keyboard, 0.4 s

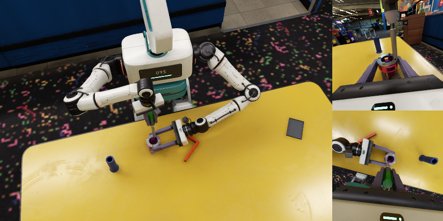R -125 1158 692, 0 100 0, -93 0 -37, 28. L -128 1317 665, -95 22 -22, -23 0 97, 72. Base. Camera 1379, -4 84 54, 100 5 0

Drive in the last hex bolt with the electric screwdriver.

R> a1 f2 x10 L> x6
